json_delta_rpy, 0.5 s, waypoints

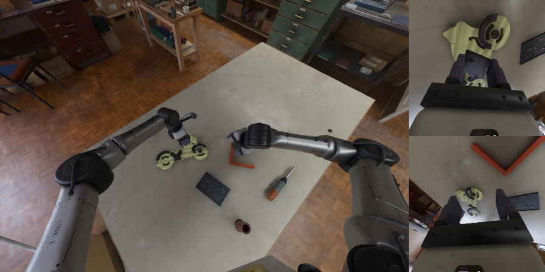R 435 -223 170, 34 14 -93, -91 -21 -36, 71. L 562 -9 89, -22 -27 -94, -96 -13 26, 46. Base. Head -16 62. Camera 222 -17 733, 45 -13 -88, -27 -96 0

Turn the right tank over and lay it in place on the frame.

{"right": {"position": {"x": 6.1, "y": -62.3, "z": -10.1}, "rotation": {"roll": -8.0, "pitch": 18.2, "yaw": 2.5}}, "left": {"position": {"x": 25.1, "y": -3.1, "z": -53.0}, "rotation": {"roll": 18.8, "pitch": -12.9, "yaw": -0.8}, "grip": 0.35}, "base": {"forward": 0.1, "left": 0.0, "turn_left": 0.0}}
